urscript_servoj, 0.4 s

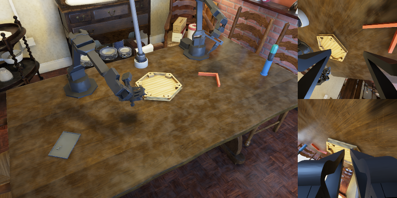R joints 15 24 95 47 73 26, 434 -218 851, -24 66 -71, -56 -69 -45, 11. L joints 13 -17 120 33 74 -40, 308 303 954, -2 -53 -85, 70 59 -39, 66. Camera 1238 -594 1619, -66 35 -66, 47 88 0
servoj([0.2704, 0.4146, 1.6534, 0.8212, 1.2784, 0.4547]) # right
rq_move(214) # right
servoj([0.2319, -0.3038, 2.0934, 0.5720, 1.2857, -0.7043]) # left
rq_move(2) # left

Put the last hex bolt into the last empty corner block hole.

servoj([0.1440, 0.5079, 1.4888, 0.7465, 1.4066, 0.0053]) # right
